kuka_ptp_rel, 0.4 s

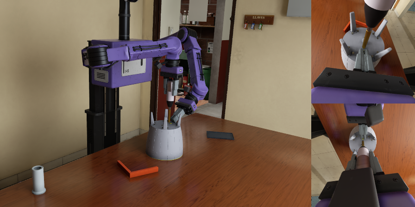R joints 99 41 93 106 58 119 114, 471 -126 297, 0 0 -100, 100 2 0, 36. L joints 118 -7 21 87 78 -54 58, 477 -93 160, -14 -81 -57, -98 17 0, 2. Torso joints 772. Base. Camera 1288 -1297 619, -59 77 -26, 79 62 4

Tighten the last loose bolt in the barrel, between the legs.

R: PTP_REL {A1 -0.24, A2 0.07, A3 -0.04, A4 0.16, A5 -0.09, A6 -0.23, A7 0.19}
R: GRIP(24.9)
L: GRIP(6.0)
